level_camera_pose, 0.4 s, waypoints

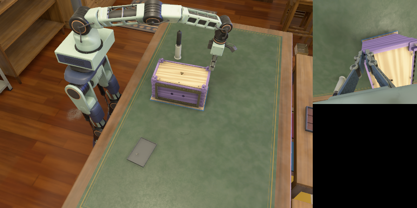R 307 1054 1141, -6 100 3, -26 1 -97, 6. Base. Camera 2000, 0 77 64, 100 1 0
R577763535494600503474501403006 B500500500

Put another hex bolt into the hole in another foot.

R577764535494600503474501403021
